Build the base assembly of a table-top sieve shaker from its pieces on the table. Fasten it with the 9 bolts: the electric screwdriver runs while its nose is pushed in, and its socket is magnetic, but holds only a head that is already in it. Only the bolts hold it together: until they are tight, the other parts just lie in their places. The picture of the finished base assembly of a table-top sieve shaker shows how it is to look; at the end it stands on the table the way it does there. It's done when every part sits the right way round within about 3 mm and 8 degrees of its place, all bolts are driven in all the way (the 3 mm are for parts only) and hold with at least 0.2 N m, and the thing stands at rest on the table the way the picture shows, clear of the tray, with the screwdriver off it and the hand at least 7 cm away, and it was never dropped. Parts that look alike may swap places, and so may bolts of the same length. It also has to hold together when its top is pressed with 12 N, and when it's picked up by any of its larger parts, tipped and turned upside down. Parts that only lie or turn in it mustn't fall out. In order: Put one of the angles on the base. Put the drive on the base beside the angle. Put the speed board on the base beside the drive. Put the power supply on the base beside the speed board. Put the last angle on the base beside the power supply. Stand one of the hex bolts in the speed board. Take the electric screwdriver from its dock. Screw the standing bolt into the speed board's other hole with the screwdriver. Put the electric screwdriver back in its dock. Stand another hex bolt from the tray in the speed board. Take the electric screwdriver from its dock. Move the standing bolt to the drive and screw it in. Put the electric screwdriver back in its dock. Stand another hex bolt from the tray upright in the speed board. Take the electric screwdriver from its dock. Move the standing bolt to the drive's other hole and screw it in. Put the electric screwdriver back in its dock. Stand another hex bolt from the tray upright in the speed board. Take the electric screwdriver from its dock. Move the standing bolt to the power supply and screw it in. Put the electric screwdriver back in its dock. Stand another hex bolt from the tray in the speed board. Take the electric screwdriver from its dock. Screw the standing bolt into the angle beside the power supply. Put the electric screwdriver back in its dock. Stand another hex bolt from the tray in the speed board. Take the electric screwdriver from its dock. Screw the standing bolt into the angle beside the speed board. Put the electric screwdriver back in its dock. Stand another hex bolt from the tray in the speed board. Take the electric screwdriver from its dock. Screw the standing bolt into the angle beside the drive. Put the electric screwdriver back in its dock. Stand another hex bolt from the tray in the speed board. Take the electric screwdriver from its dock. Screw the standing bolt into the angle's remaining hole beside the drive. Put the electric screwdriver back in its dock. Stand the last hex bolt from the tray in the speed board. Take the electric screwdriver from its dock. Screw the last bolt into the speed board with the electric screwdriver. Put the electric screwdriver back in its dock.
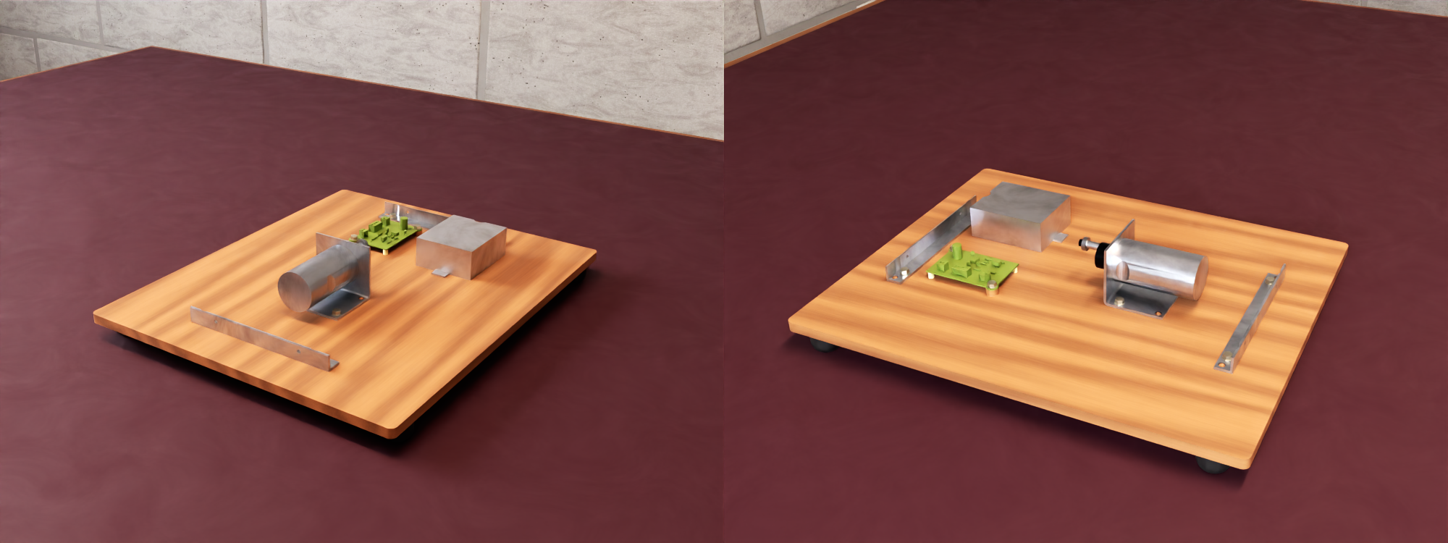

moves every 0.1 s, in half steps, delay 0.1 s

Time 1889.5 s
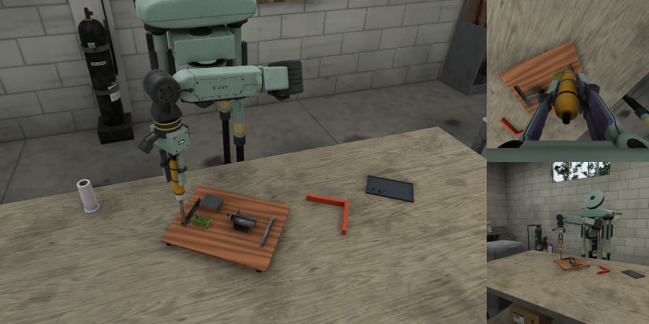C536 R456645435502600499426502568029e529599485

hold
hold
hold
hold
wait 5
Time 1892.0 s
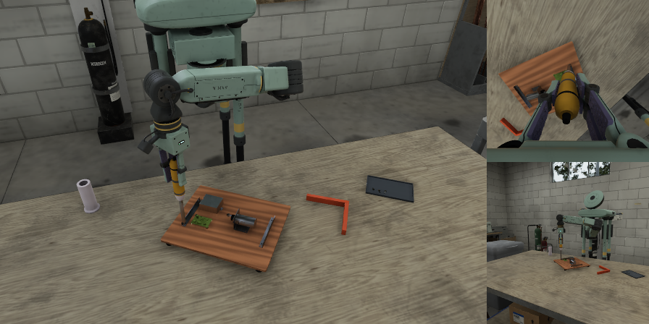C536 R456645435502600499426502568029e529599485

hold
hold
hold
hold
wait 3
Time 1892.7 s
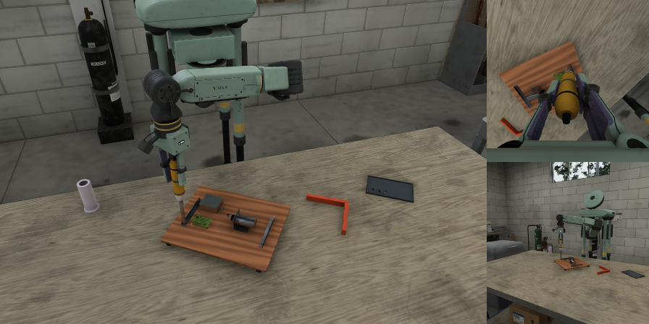C536 R456645435502600499426502568029e529599485

hold
hold
hold
hold
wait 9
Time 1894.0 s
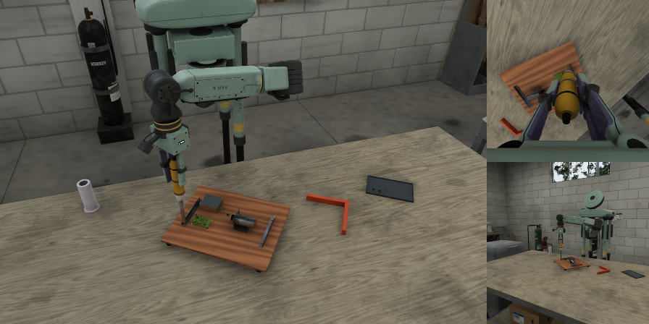C536 R456645435502600499426502568029e529599485

hold
hold
hold
hold
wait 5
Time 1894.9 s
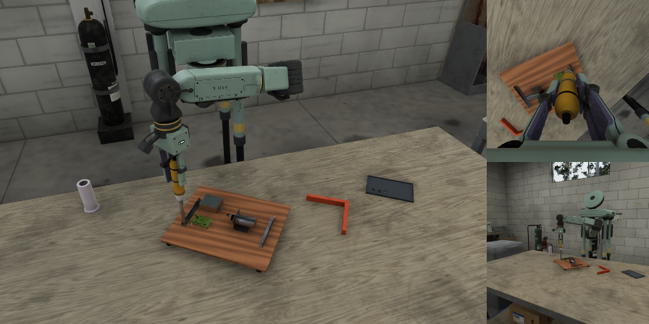C536 R456645435502600499426502568029e529599485

hold
hold
hold
hold
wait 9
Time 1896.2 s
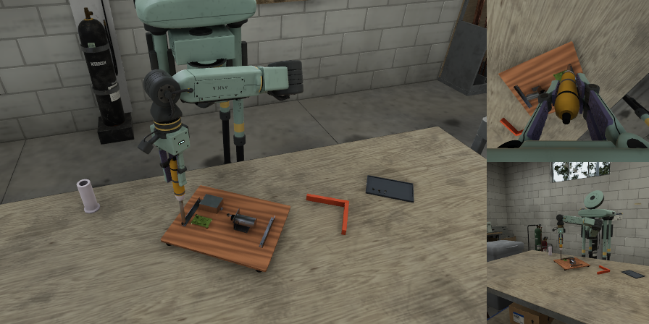C536 R456645435502600499426502568029e529599485

hold
hold
hold
hold
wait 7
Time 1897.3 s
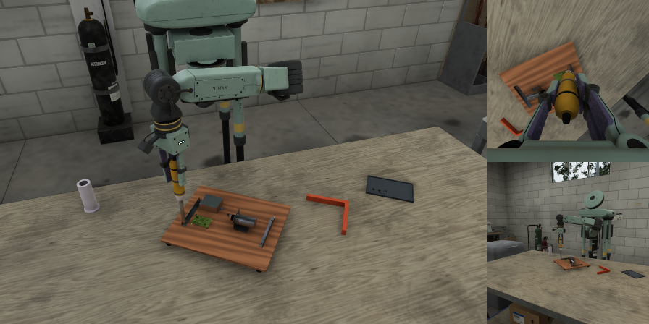C536 R456645435502600499426502568029e529599485

hold
hold
hold
hold
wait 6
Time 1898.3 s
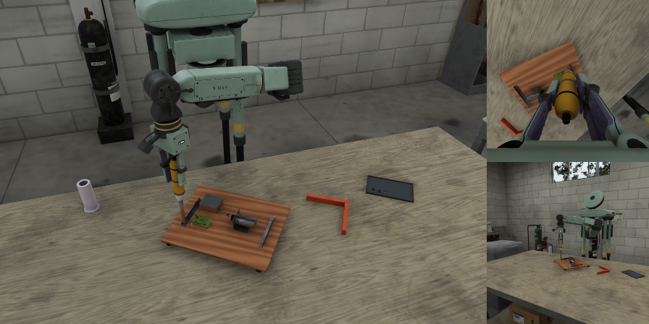C536 R456645435502600499426502568029e529599485

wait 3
R500498504
R501500511
R501502511
R501502506
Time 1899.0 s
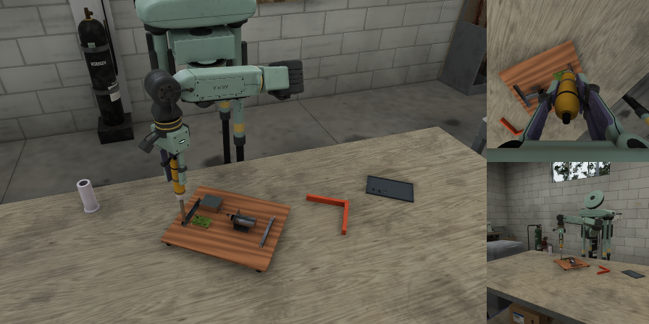C536 R456645437502600499426502568029e530599485

hold
R501500502
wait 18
R501500502
hold
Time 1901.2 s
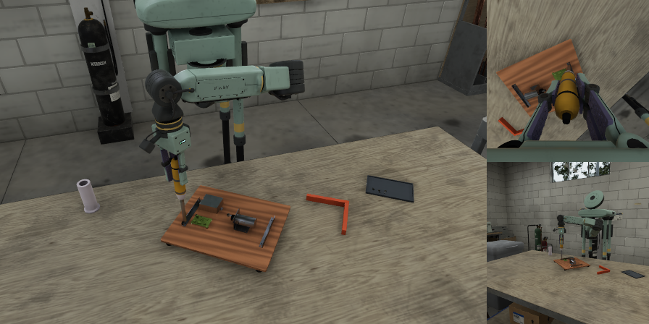C536 R456645437502600499426502568029e530599486

hold
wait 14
R500500500
R499504498
R499506498
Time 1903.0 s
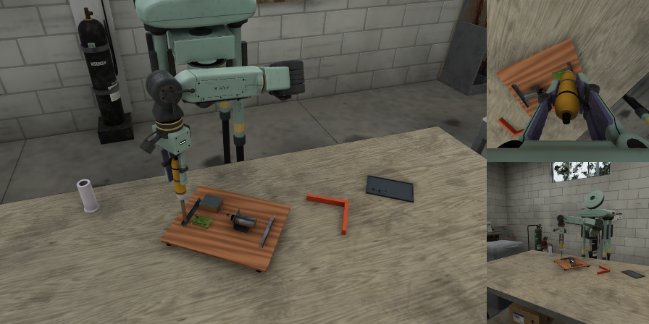C536 R456646437502600499426502568029e530599486

R500504500
R500502500
hold
R500500500
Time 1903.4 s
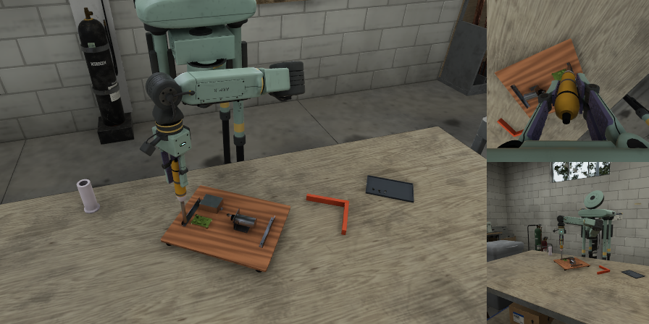C536 R456647437502600499426502568029e530600486

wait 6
R500502500
R500506500
R500508500
R500510500
R502510499
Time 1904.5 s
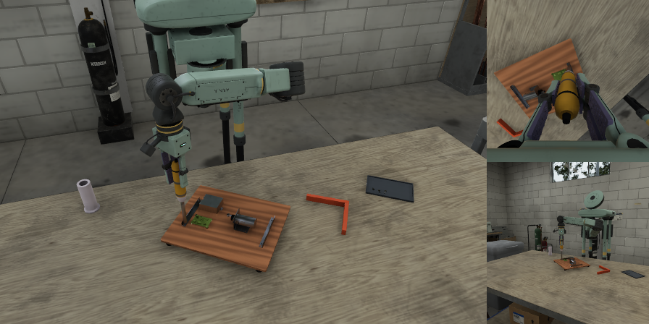C536 R456648437502600499426502568029e531600485

R502510499
hold
R500510500
hold
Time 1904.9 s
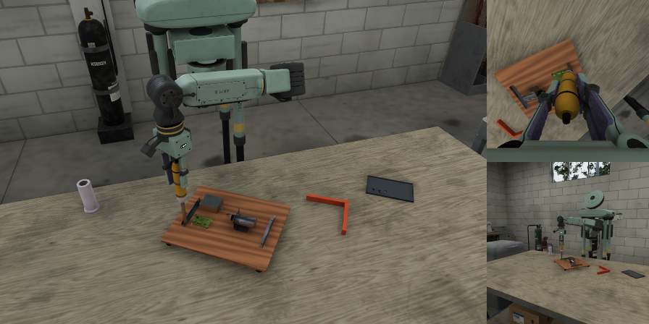C536 R457648437501600500426501567029e531601486

R500510500
hold
hold
hold
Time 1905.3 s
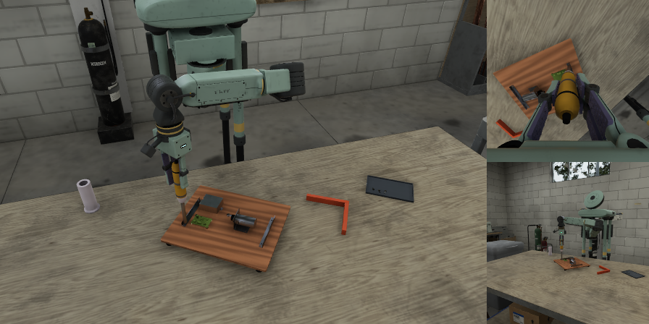C536 R456648437501600499426502567029e531601485

R500510500
hold
R499510498
hold
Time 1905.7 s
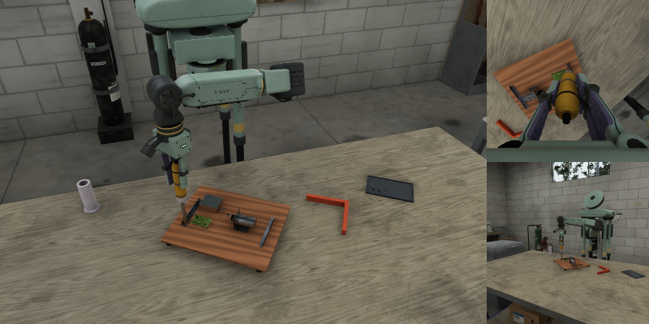C536 R456649437502600499426502567029e531601485

R502510499
hold
R502510499
hold
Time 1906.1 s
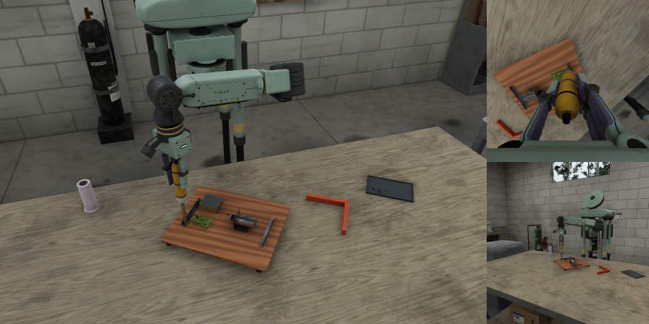C536 R456649437501600499426501568029e531601485

hold
R502510499
R502512499
hold
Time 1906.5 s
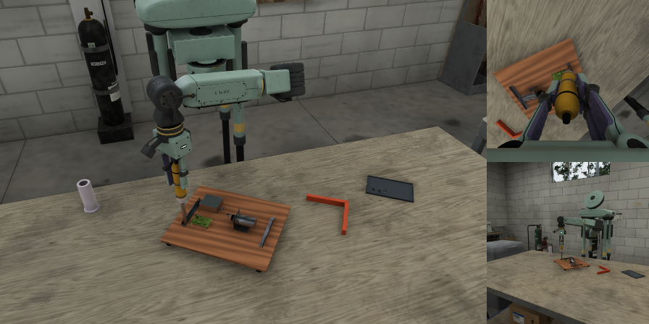C536 R457649437501600499426501568029e531601485

hold
R500512500
hold
hold
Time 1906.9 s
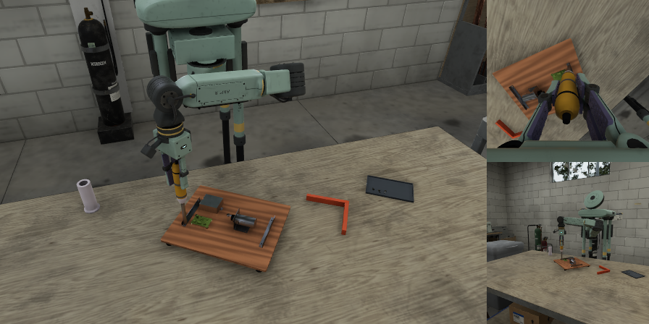C536 R456649437501600499426502567029e531601485

hold
hold
hold
hold
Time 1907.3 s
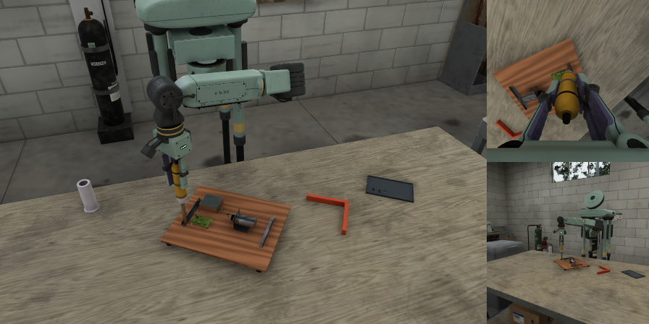C536 R456649437501600499426502567029e531601485

hold
hold
hold
hold
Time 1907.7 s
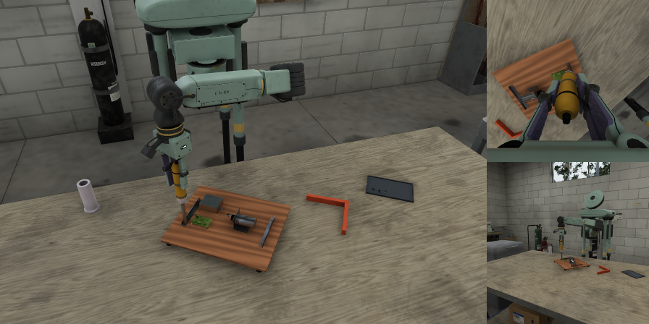C536 R456649437501600499426502567029e531601485

hold
hold
hold
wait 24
R502508499
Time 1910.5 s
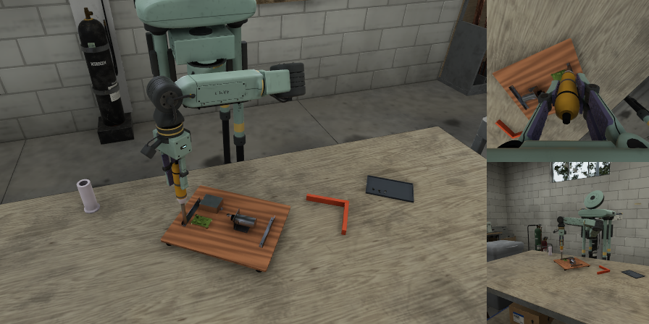C536 R456649437501600499426502567029e531601485

R502504499
R500498500
R500490500
R500482500
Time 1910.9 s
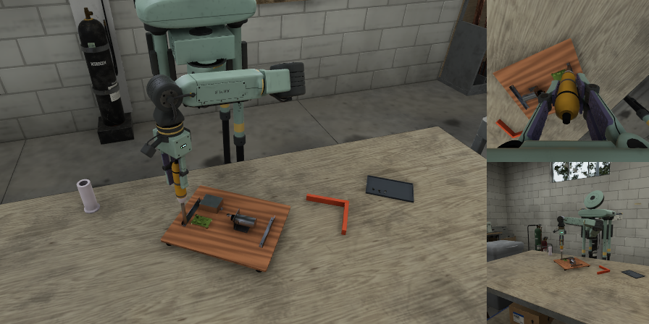C536 R456648437501600499426502568029e531600486

R500472500
R494460501
R486452503
R472450507
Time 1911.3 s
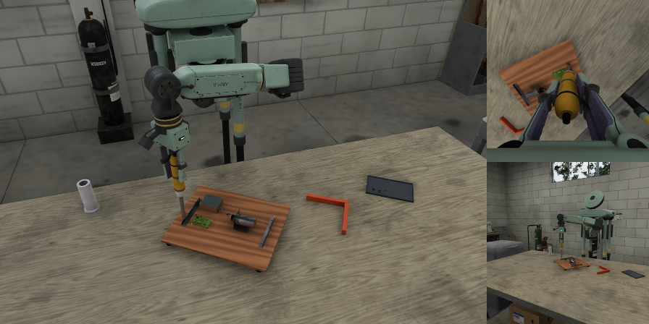C536 R455640437501600499426502568029e529597486

R454452512
R432460518
R415470521
R405480524e437496453
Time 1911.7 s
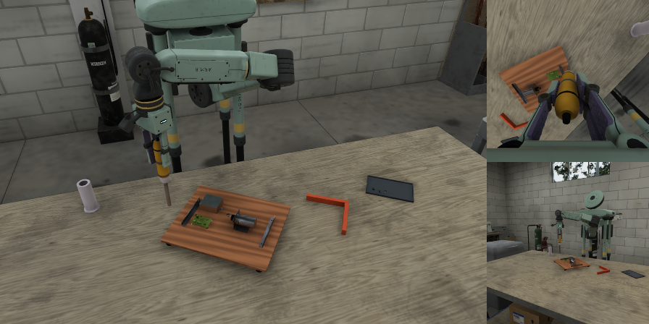C536 R442632441502600499426502568029e519590481

R401486528e434508448
R404488529
R405486531
R405486531e424500463
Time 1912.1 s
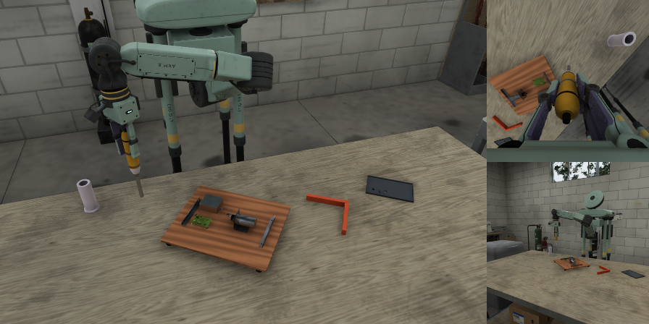C536 R421629448502600499426502568029e504588473

R401488528e415512459
R401488528
R402484530
R402484530498500501500
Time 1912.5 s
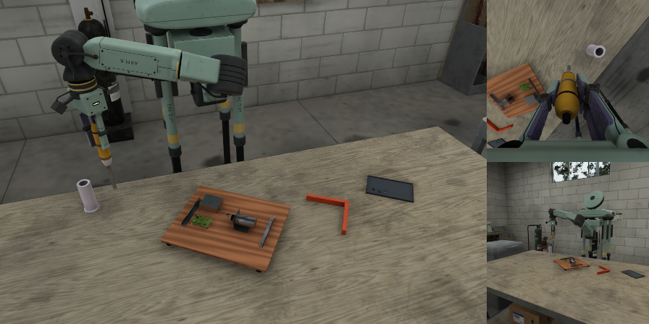C536 R399626454502600500426502568029e484588467

R408490524e415498488
R421504519e424524479
R438520517
R456538511
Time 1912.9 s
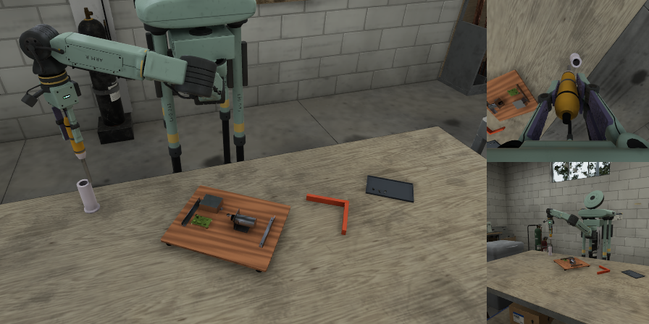C536 R380628460502600499426502567029e467590464

R475550505
R489564501
R497570499
R498562501
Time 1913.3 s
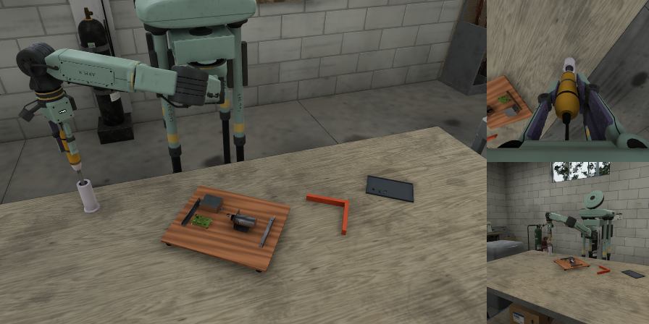C536 R378640460502600499426502567029e466595461

R500554504e505530488
R500542504
R499530503
R501520502
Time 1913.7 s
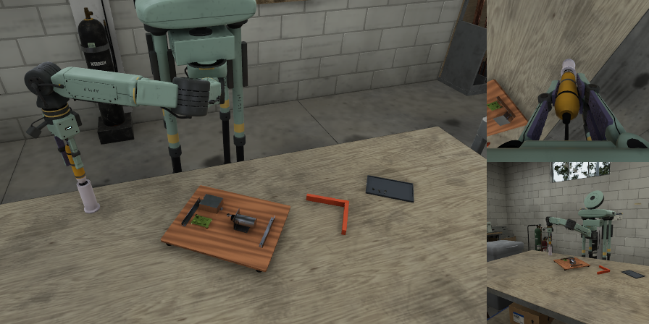C536 R378650461502600499426502567029e466600459

R500514500
R501508497
R500504500
hold
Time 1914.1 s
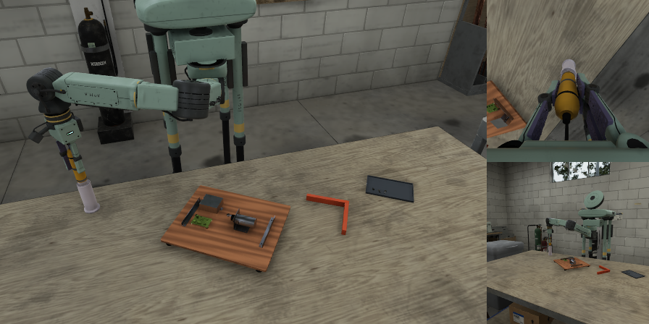C536 R378653461502600499426502567029e467601459

hold
hold
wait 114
R500500500500500500527
hold
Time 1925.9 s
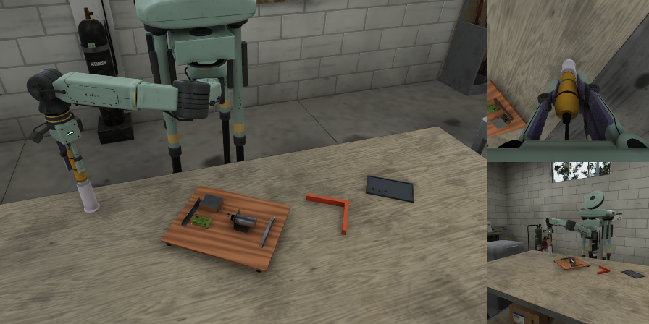C536 R378653461502600499426503567030e466601459

hold
hold
hold
hold
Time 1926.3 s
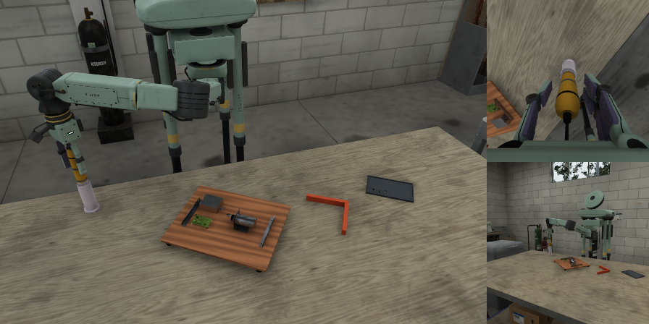C536 R378653461502600499426503567056e466601459

R500498500
R500490500
R500480500
R498464501
R496448500
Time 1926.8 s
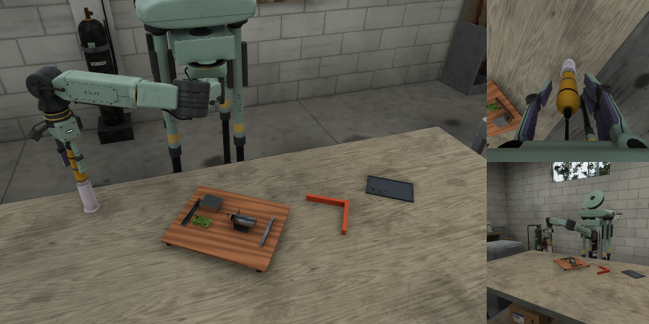C536 R378648461502600499426502567056e466599460

R497434499
R502430499
R509434500500498500500
R520444503500494500500
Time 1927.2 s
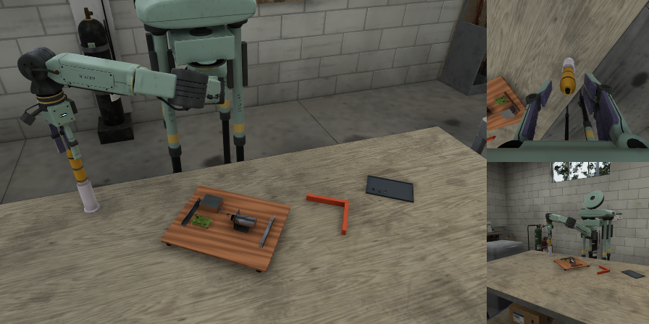C536 R378635461502600499426502567056e465593463

R540462505500488500500
R562482508500482500460
R583502508500478500460
R594516509502474499460e594508509
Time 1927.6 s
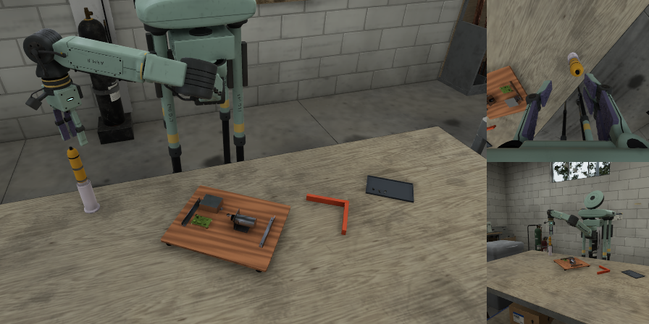C536 R391629462502600498418502558050e478589465

R604522510502472499462
R605522512502472499500
R601520512502472499500
R604520510502470499500
